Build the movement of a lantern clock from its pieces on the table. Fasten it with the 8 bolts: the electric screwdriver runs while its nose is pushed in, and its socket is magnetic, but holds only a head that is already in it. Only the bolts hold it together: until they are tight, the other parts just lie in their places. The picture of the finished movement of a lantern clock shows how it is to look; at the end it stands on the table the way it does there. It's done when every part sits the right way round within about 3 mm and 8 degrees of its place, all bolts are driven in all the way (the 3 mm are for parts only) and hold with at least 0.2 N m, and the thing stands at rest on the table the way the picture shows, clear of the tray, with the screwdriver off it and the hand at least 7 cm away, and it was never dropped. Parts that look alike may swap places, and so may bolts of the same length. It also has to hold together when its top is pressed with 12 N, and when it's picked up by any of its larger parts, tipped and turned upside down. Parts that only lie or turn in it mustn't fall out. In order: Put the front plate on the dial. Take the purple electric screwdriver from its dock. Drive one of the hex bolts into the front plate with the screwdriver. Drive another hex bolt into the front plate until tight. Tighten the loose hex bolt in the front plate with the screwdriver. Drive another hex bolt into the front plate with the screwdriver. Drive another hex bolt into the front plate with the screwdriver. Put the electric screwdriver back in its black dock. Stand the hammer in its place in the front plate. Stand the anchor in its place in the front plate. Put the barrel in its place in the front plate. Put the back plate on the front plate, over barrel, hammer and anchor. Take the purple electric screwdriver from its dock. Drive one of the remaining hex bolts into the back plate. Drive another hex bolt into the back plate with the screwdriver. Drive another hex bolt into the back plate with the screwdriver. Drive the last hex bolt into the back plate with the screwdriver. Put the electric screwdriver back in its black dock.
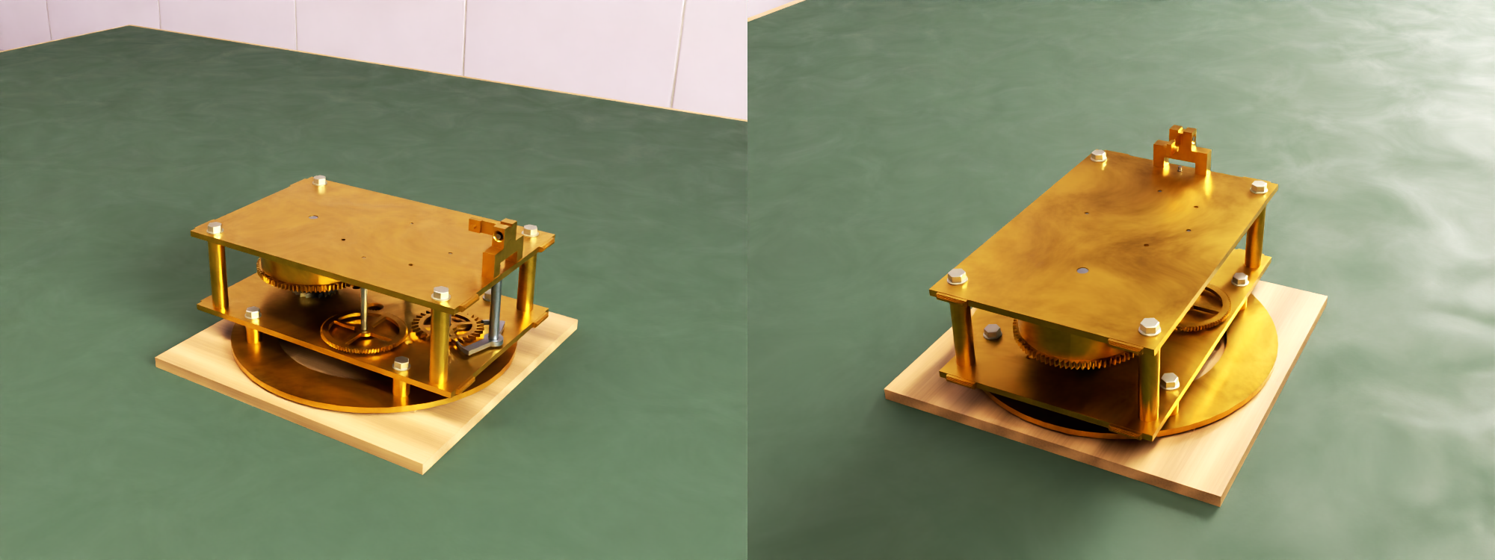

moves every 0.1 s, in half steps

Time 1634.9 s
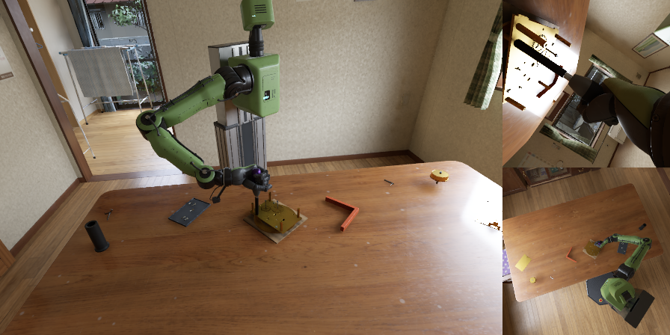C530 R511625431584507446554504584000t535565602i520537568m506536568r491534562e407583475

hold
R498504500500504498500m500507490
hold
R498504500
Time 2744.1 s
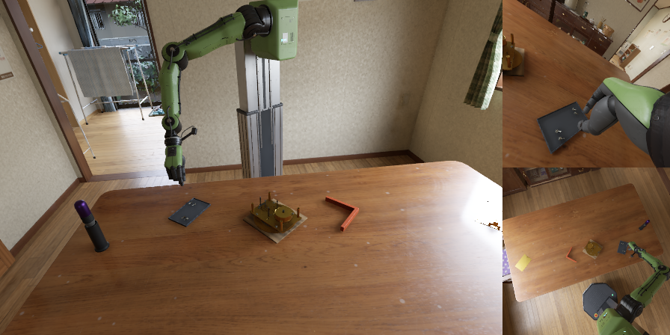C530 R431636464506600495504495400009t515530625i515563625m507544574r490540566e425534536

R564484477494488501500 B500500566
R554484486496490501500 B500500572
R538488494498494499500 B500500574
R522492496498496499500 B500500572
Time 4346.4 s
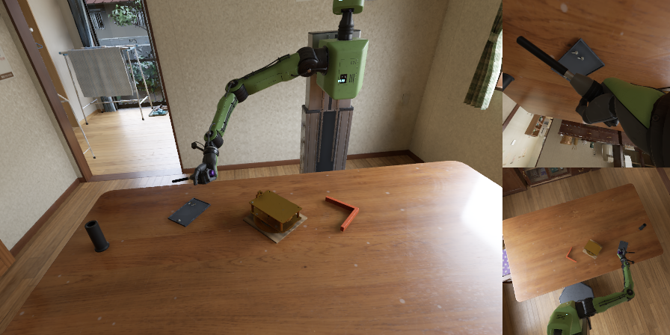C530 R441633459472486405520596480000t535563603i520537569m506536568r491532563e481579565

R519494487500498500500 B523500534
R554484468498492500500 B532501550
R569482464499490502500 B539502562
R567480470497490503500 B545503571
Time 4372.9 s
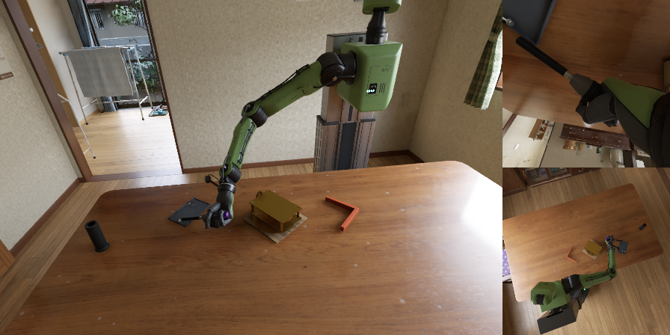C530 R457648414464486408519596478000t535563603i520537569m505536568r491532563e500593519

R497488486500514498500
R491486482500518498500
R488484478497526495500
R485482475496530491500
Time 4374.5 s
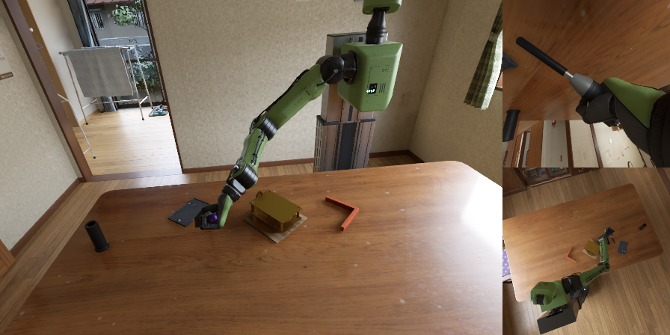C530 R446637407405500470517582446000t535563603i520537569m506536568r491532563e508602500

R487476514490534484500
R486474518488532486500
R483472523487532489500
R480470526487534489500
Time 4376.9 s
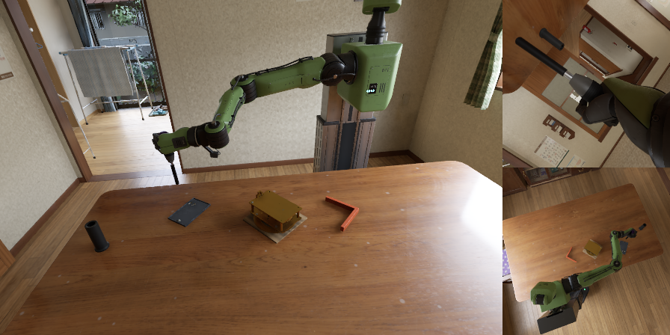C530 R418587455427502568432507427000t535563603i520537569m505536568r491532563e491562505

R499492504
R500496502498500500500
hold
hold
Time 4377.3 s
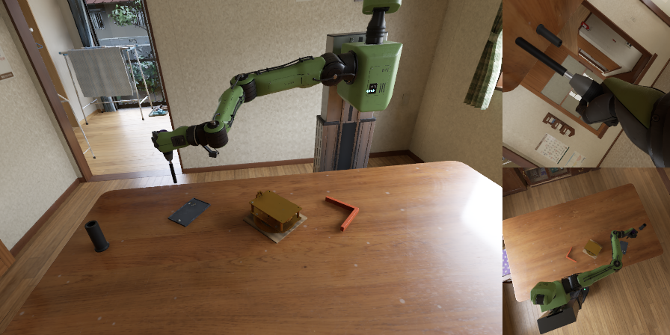C530 R417586456428502569431505428000t535563603i520537569m505536568r491532563e491561505

R502498500498500499500r498511489
hold
hold
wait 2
R502504500
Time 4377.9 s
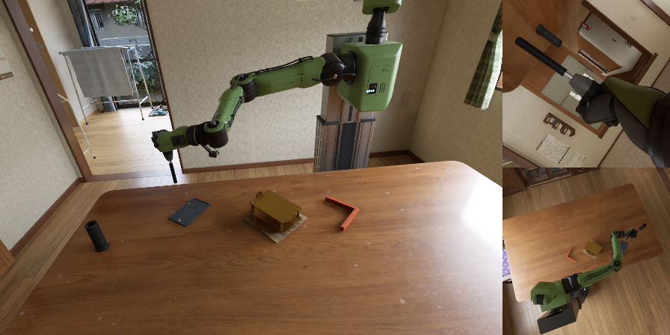C530 R418586456428503569431505428000t535563603i520537569m505536568r490532563e491561505

R502516500e500514500
R502530500i502509488m501512491r500512490e500530500
R501542498e500544500
R500550498e500554500
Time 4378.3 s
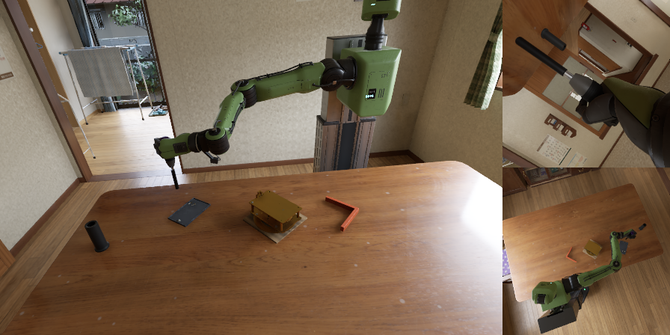C530 R418594456427503569431505427000t535563603i520537569m506536568r491532563e491567505

R500558498e500564500
R502564500i501509488e500572500
R501568498e500578498
R501570498m499511491e500586498
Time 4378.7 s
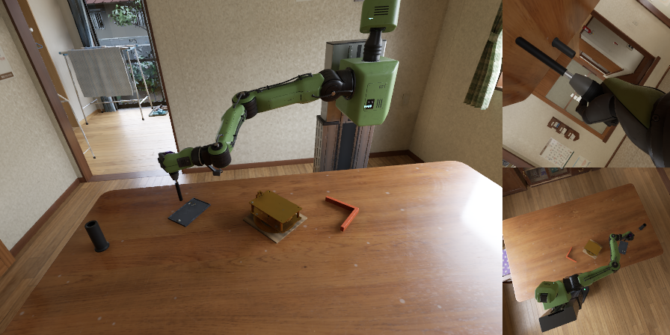C530 R418608456427504568432505427000t535563603i520537569m506536568r491532563e491578506

R499568496e499588496
R499562494e499590494
R499552494r498511489e498586492
R500542494e498578492
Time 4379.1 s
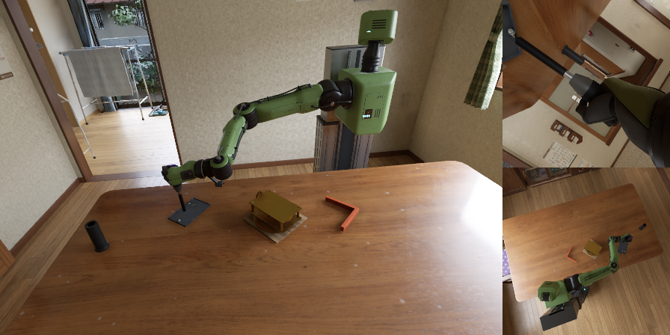C530 R418620457426505568433506426000t535563603i520537569m505536568r491532563e491589506

R500530494e498568492
R500516492e498552492
Re499534494
Rr499511489
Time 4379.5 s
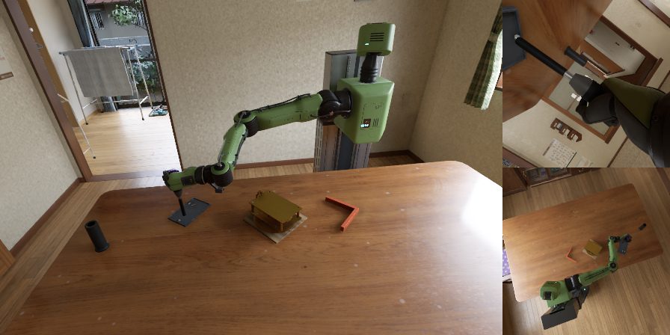C530 R418623456427503569431505427000t535563603i520537569m505536568r490532563e491597506

hold
hold
hold
hold
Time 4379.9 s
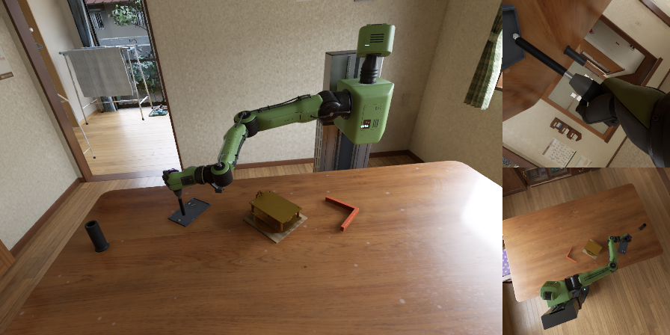C530 R418623456428503569431505427000t535563603i520537569m505536568r490532563e491598505

hold
hold
Rr500511489
hold
hold
Rm501511491
hold
hold
hold
Rr499511489
hold
Rm499511491
hold
hold
Ri501509488
hold
hold
Rr498511489
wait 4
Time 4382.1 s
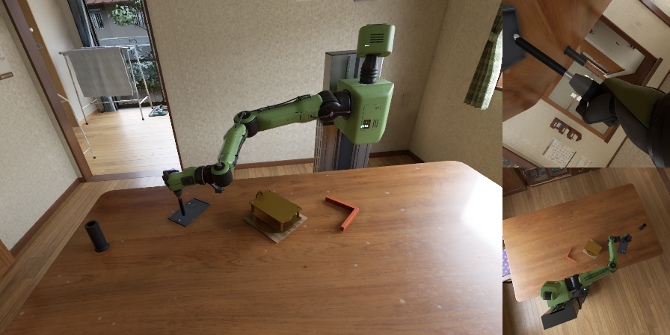C530 R418623456427503569431505427000t535563603i520537569m505536568r491532563e491598505

hold
Rr499511489
hold
hold
hold
hold
Rr500512489
hold
hold
hold
Rm501511491
hold
hold
hold
hold
Rr498511489
Rm499511491
R500498500
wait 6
Rr499512490
hold
hold
hold
Ri501509487
Rr500511489
hold
hold
hold
hold
hold
Rm501511491
Rr499511489
hold
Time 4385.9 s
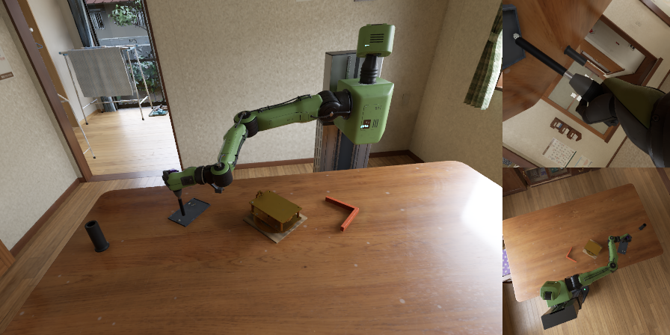C530 R418623456428503569431505428000t535563603i520537569m505536568r491532563e491598505

hold
hold
Rm500511491
hold
Rm499511491
hold
hold
hold
Ri501509488
Rr498511490
hold
hold
hold
hold
Rr499511489
hold
hold
hold
Rr500511489
hold
Rm501511491
hold
hold
hold
hold
hold
Rm499511491
hold
hold
Ri502509488r499511489
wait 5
Ri501509488
Rr498511490
hold
hold
Rm500511491
hold
hold
Rr499511489
hold
hold
hold
hold
Rr500511489
hold
Rm501511491
hold
hold
hold
hold
Rm500511491
hold
Rm499511491
Rr499512490
hold
hold
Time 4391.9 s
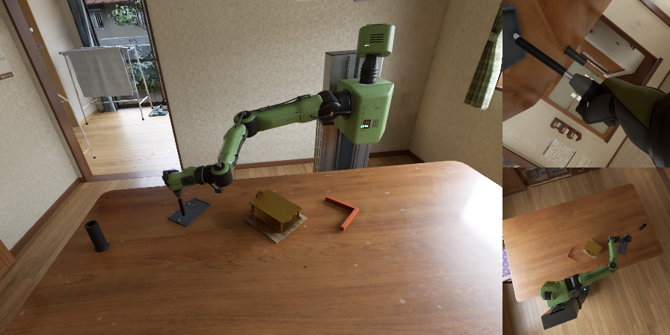C530 R418623456428503569431505428000t535563603i520537569m505536568r491532563e491598505

hold
Rr498511489
hold
hold
hold
hold
hold
hold
hold
Rr499511489
hold
hold
hold
hold
Rr500511489
hold
hold
Ri501509488
hold
hold
hold
hold
hold
Rm501512491
hold
Rr499511489
hold
hold
hold
Rm499511491
hold
hold
Rr498511490
hold
hold
hold
hold
hold
Rr499511489
hold
hold
hold
Rr500511489
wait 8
Rm501511491
hold
Rr499511489
hold
Rm500511491
hold
hold
Rm499511491
hold
hold
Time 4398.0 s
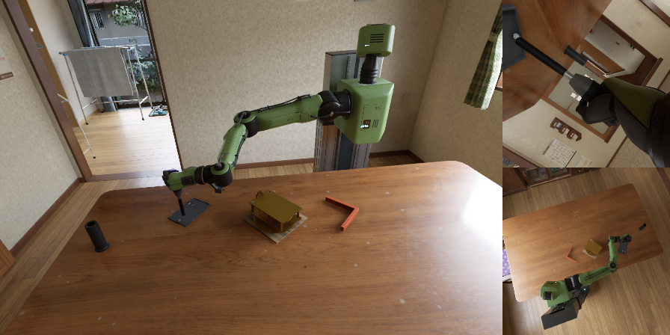C530 R418623456428503569431505428000t535563603i520537569m505536568r491532563e491598505

hold
Rr498511490
hold
hold
hold
hold
Rr499511489
hold
hold
hold
hold
Rr500511489
Rm501511491
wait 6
Rm499511491
hold
hold
hold
Rr499511490
hold
hold
hold
hold
hold
Rr498511489
hold
hold
hold
hold
Rr499511489
hold
hold
Rm501511491
hold
Rr500511489
hold
hold
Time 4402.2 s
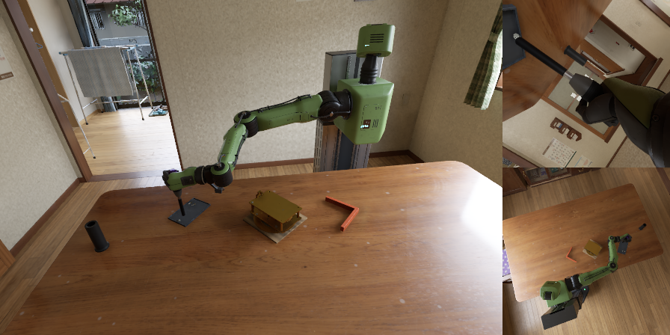C530 R418623456428503569431505428000t535563603i520537569m505536568r491532563e491598505

hold
hold
Rm499511491
hold
hold
hold
hold
Rr499511490
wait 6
Rr498511489
hold
hold
hold
hold
hold
Rm501511490r499511489
hold
hold
hold
Rr500512490
hold
Rm500512491
hold
hold
Rm499511491
Rr499511489
hold
hold
hold
hold
hold
Rr498511489
hold
hold
hold
hold
hold
Rr499511489
hold
Rm500511491
hold
Rr500511489
hold
hold
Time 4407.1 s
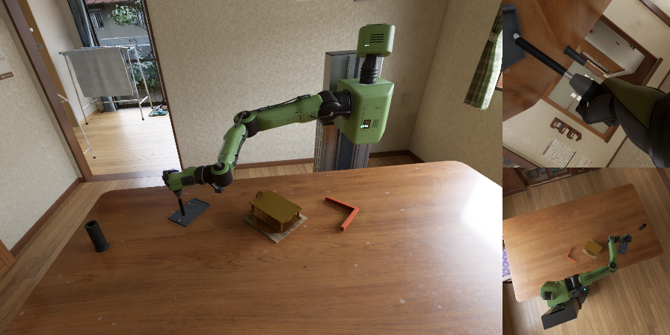C530 R418623456428503569431505428000t535563603i520537569m506536568r491532563e491598505

hold
hold
hold
hold
hold
Rm501511491
hold
hold
Rr499511489
Rm500511491
hold
hold
Rm499511491
hold
hold
Rr498511490
hold
hold
hold
hold
hold
Rr499511489
Ri502509488
hold
Rr500511489
hold
hold
Rm500511491
hold
hold
Ri501509488
hold
hold
hold
Rr499511489
hold
hold
hold
hold
hold
hold
hold
Rr498511490
hold
hold
hold
hold
hold
Rr499511489
hold
hold
hold
hold
Ri501509488r500511489
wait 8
Rr499511489
hold
hold
hold
hold
Rm501511490
hold
hold
hold
hold
Rm500512491
hold
Rm499512491r498512490
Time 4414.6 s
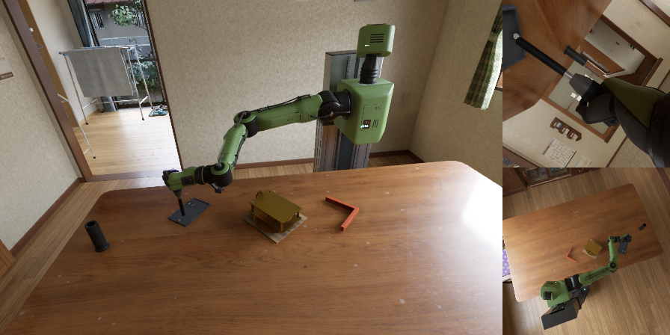C530 R418623456428503569431505428000t535563603i520537569m506536568r491532563e491598505

hold
hold
hold
hold
hold
Rr499511489
hold
hold
hold
hold
hold
Rr500511489
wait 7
Rr499511489
hold
hold
hold
Rm501511490
hold
hold
hold
hold
Rm500511491
hold
hold
Rm499512491
hold
hold
hold
R499502496500498500500r498511489
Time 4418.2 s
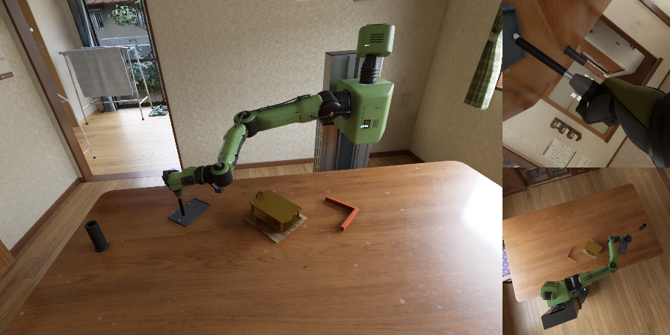C530 R418623456428503569431505428000t535563603i520537569m505536568r491532563e491598505

R496504493500494500500
R491510488500488500500
R485518483498484500500
R488520485498484499500
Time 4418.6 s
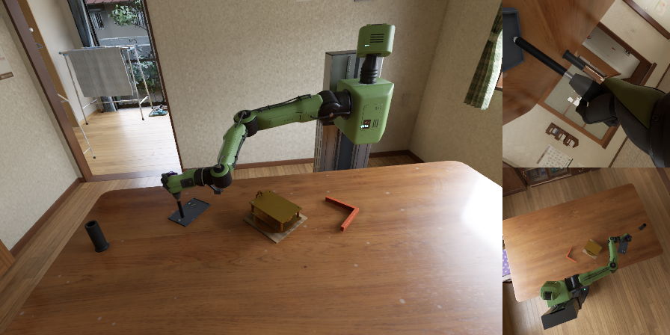C530 R415626454422502563437504422000t535563603i520537569m505536568r490532563e491597506

R491518488500486498500
R496516491500490500500r499512490
R499514494500492500500
R497508497
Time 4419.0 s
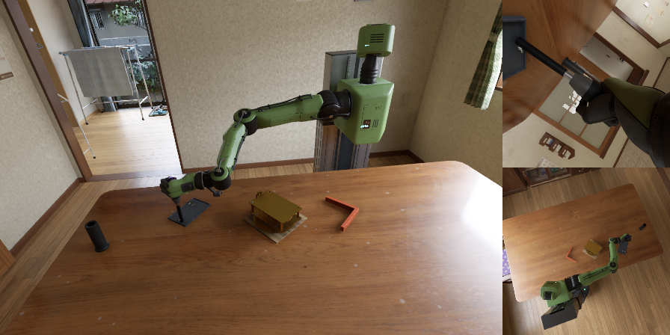C530 R414629452418502557444505418000t535563603i520537569m505536568r490532563e491595506

R491504498498496499500
R490500501r500511489
R490498501
R492498502
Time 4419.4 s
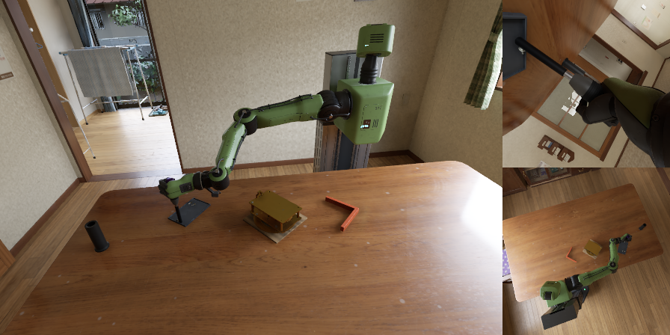C530 R412630452417502555445504417000t535563603i520537569m505536568r491532563e491595506

R494500501
R495500503m501511491
R495498503
R495498505500502500500
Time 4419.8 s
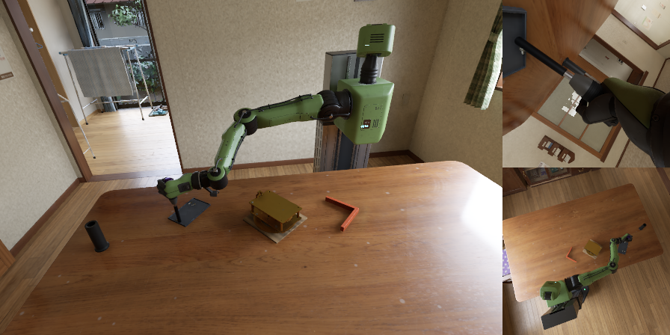C530 R410630452417503555445505417000t535563603i520537569m506536568r491532563e491595506

R496498507r499511489
R496500507498502500500
R494500508498502500500m500511490
R493500506
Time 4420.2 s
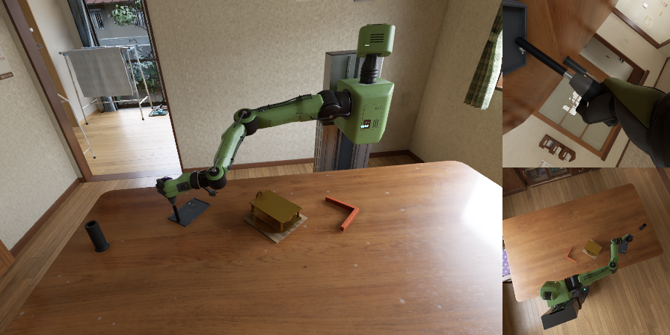C530 R409630453417503556444505417000t535563603i520537569m506536568r491532563e491596506

R493498504
hold
R500496502m499511491
R502488501500504500500
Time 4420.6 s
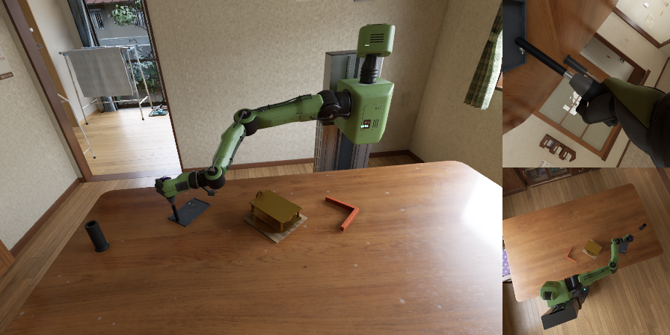C530 R408630454417503556444505417000t535563603i520537569m506535568r491532563e491596506

R503478503500508500500
R495474505498508500500
R485476508498506500500
R482482509
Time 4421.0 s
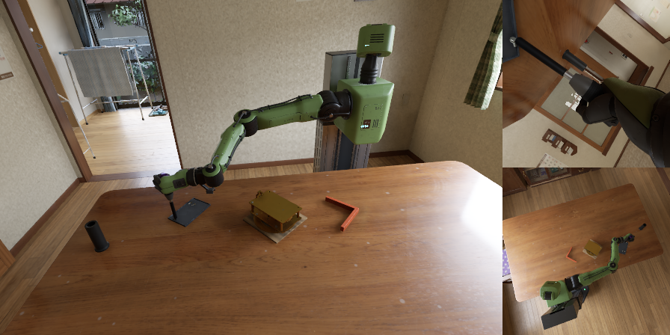C530 R407626455420503560440505420000t535563603i520537569m505536568r491532563e491596506

R487488505
R495492503
R500494500500500500500e500502500
hold
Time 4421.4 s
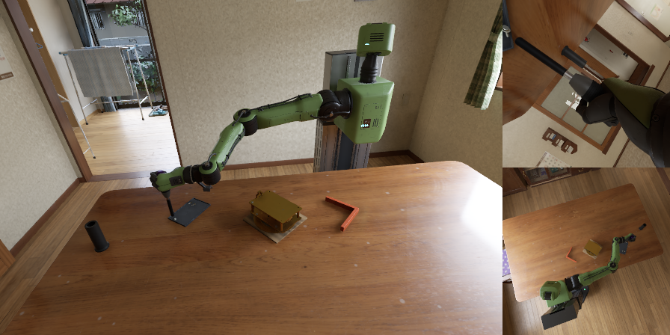C530 R405624456421502561439505421000t535563603i520537569m505536568r491532563e491596506

hold
Rm500511491
hold
hold
hold
hold
hold
hold
hold
R500498500
hold
hold
hold
hold
hold
Rr498511489
Rm501511491
hold
hold
hold
Rr499511489
Rm500511491
hold
hold
hold
Rm499511491
hold
Rr500511489
hold
hold
hold
hold
hold
hold
Rr499511489
hold
hold
hold
hold
hold
Rm500512491
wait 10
Rm501511491
Rr498511489
